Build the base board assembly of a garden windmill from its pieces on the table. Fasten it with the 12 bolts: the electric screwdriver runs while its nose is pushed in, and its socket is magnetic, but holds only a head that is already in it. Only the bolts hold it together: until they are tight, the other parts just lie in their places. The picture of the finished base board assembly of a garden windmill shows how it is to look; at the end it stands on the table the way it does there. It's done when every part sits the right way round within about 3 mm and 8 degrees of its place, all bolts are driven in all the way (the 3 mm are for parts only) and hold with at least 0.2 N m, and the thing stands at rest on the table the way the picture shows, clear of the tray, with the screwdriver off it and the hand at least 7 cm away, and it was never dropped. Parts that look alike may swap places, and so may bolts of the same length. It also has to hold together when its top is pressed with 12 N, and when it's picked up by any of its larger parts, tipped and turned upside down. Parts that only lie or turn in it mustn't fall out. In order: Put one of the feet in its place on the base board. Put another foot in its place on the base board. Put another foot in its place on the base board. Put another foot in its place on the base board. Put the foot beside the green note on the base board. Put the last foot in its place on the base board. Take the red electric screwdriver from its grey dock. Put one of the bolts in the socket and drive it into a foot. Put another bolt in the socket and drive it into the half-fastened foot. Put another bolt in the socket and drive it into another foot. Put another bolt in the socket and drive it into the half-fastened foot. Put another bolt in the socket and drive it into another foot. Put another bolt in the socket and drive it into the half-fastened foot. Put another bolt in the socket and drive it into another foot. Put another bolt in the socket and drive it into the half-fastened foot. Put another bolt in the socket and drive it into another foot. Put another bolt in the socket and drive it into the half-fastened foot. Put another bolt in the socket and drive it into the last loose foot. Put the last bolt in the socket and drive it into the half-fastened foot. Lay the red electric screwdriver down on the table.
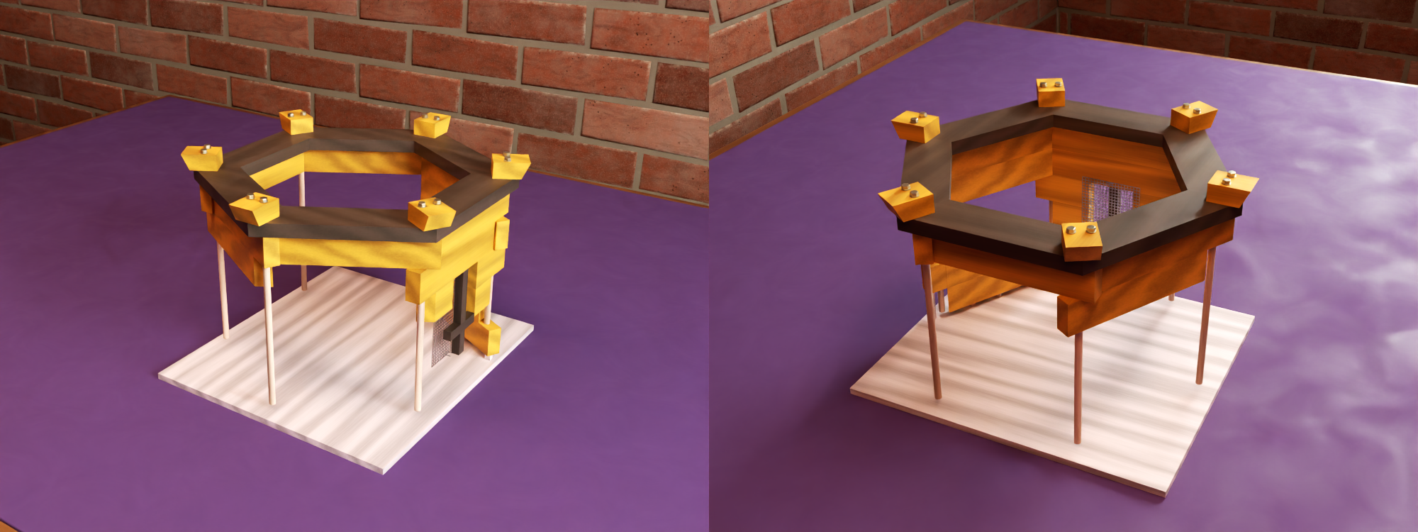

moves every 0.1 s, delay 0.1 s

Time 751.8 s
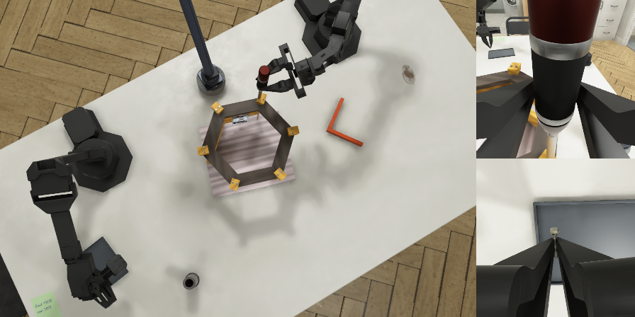C579 R399849213501600501436500577002 L517776350410528466466504594030

hold
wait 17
R503483496496502499500
R508475498497504498500
R517468505499509495500 L500495500
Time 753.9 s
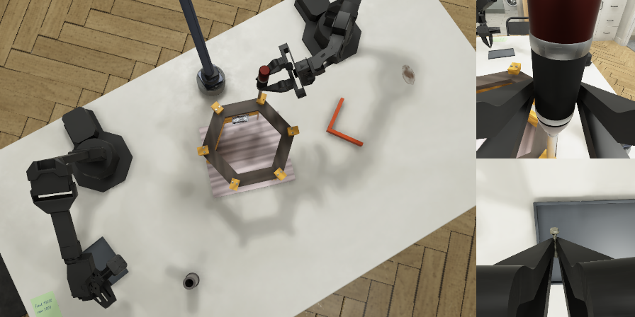C579 R399848213502600501437500577002 L517776350410528466466504594030

R532467515502516492500 L500497500500499501500
R544470524505523490500 L500500499
R551474531508527490500 L500503499501499500500
R552478536511528490500 L500506499501500499500
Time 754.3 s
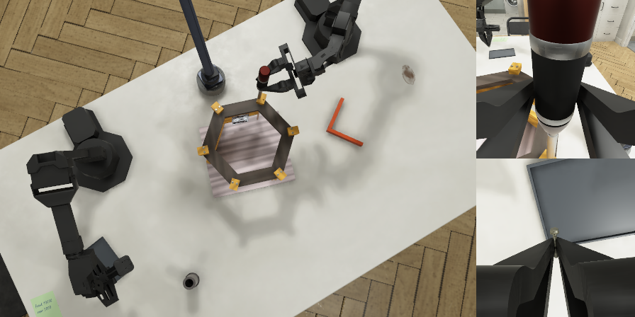C579 R408842218509599506454499589002 L517776350410527465465503594030

R550478539513528490500 L500508499
R548477541514528491500 L501510499501501498500
R546476544515528492500 L501511500
R544476547517528493500 L501511500
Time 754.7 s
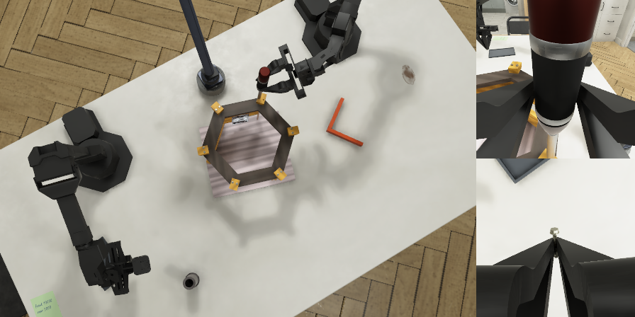C579 R423838230522596517485486598002 L517776350410528466465503594030

R542477548518527494500 L500511500501500498500
R540477548520527495500
R539478549521526496500
R537477550522525497500 L499510500501501497500
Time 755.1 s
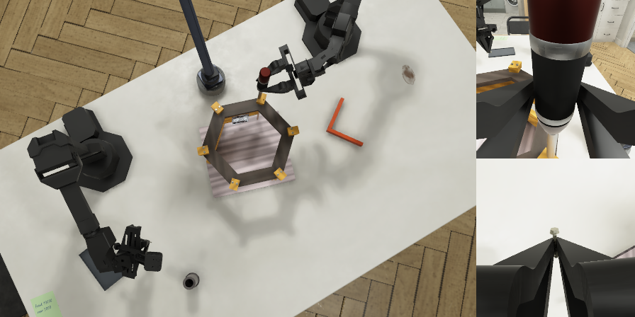C579 R436833245534590529516464592002 L517777350410527465465502594030

R536476552524525499500
R535474553525524500500 L499510501
R533473553527523501500 L499510501
R531471552528522502500
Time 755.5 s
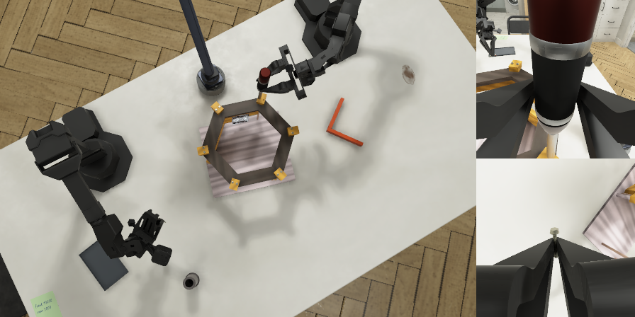C579 R448828261544580541542441569002 L517777350410528465465502593030

R527469552529521504500 L499510501
R524468553530520506500
R521467555532518507500
R518466555533517509500 L500510501
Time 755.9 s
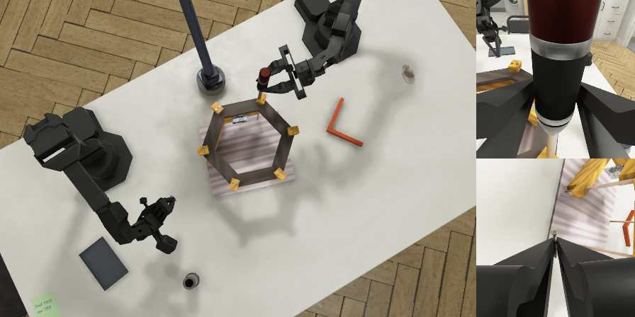C579 R456820277550567555561427533002 L517777350410528466465502594030

R514465556534516511500
R510464556535514513500
R507463556536512514500 L500510501
R505462556537511515500
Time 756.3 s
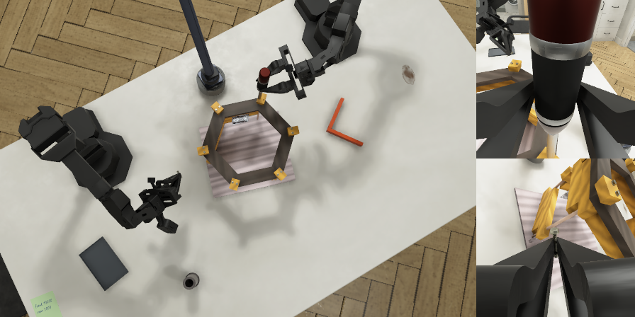C579 R461811295553550568574434491002 L517777350410528466465502594030

R504462557537509517500 L500510500
R503462557537507519500
R501462557537504520500
R500464554535503519500
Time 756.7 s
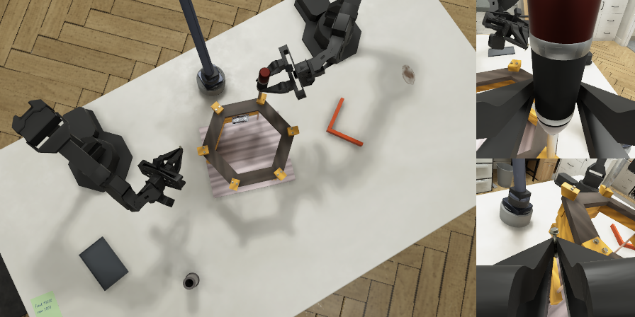C579 R463800312553530579583464459002 L517777350410528466465503594030

R501467548529502516500
R503472539520501511500
R506477529511501504500
R506482519
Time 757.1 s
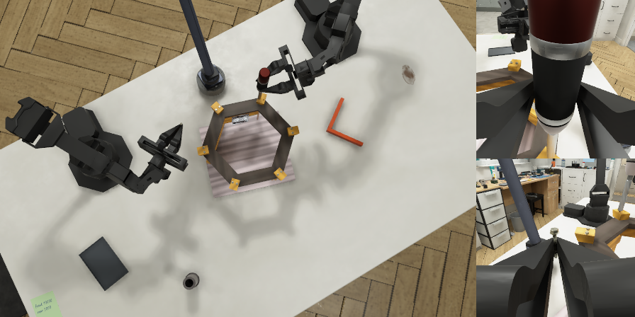C579 R463792327550514586587495450002 L517777350410528466465502594030

R504487511502500498500
hold
L500510500
hold
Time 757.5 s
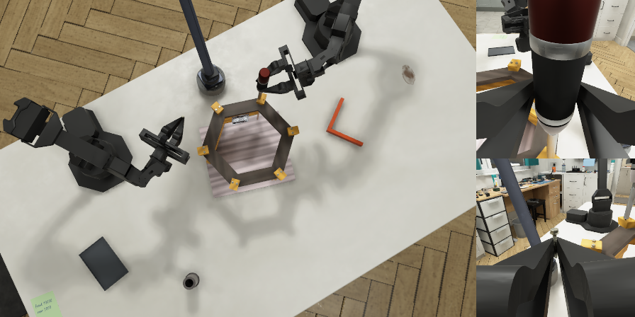C579 R464790331550512586587498450002 L517778350410528466465502594030

hold
hold
hold
L500510501
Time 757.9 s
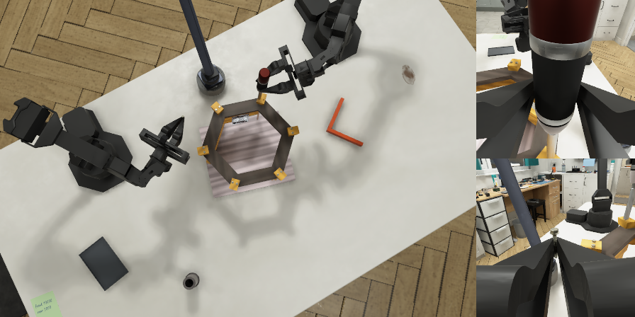C579 R464790331550512586587498450002 L517778350410528466465502594030

hold
hold
hold
L500509500
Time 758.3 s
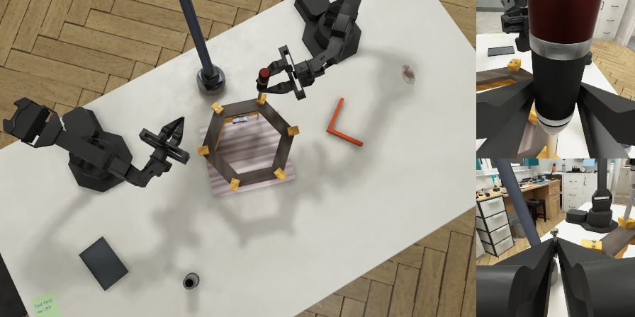C579 R464790331550512586587498450002 L517778350410528466465503594030

hold
hold
hold
hold
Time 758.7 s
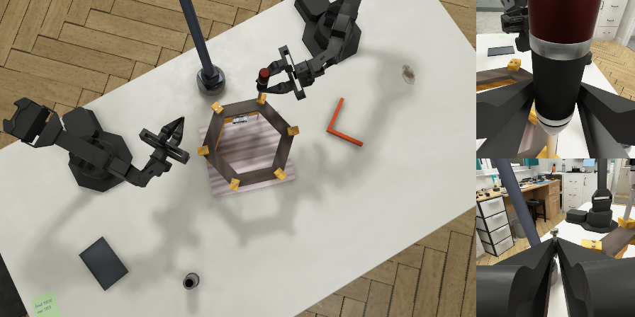C579 R464790331550512586587498450002 L517778350410528466465503594030

hold
hold
hold
L500509500
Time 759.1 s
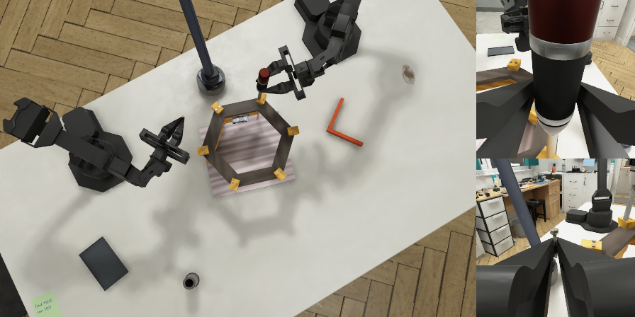C579 R464790331550512586587498450002 L517778350410528466465502594030

hold
L500509501
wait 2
L501509501
hold
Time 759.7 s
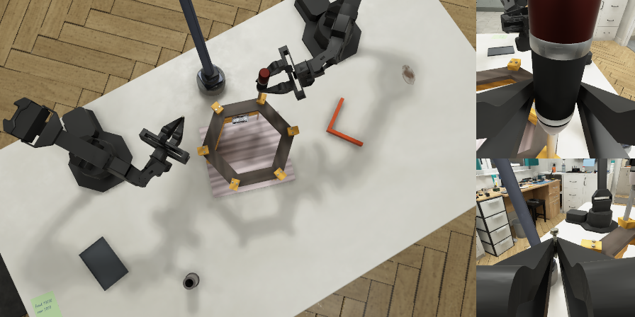C579 R464790331550512586587497450002 L517778350410528466465502594030

hold
hold
hold
L500510501
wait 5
R501493501 L500508501501500498500
L500494501498499499500
L499478501496497500500
L499474502495497501500
L499476502
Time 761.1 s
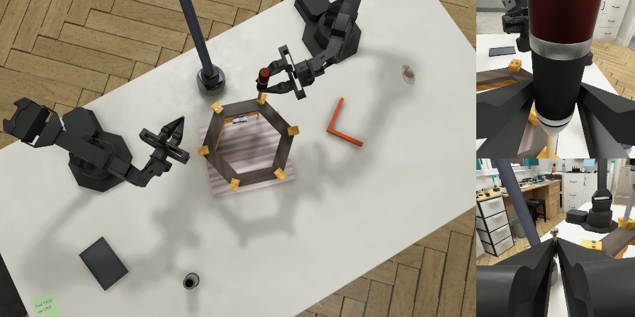C579 R464790331550512586587497450002 L517777350411528465464503593030

L500475503
L500473504495500503500
L500469505
L500464505
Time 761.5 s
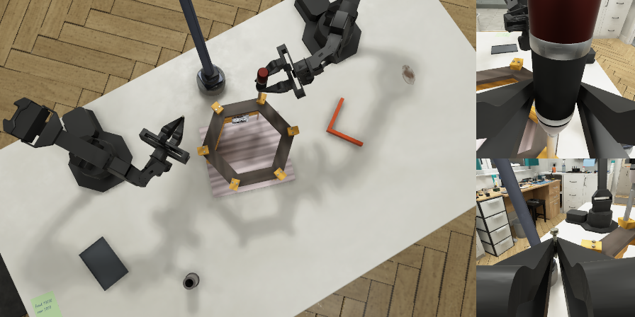C579 R464790331550512586587497450002 L516777350412530464463503593030

L500462505
L500463505
L500464505
L500467505
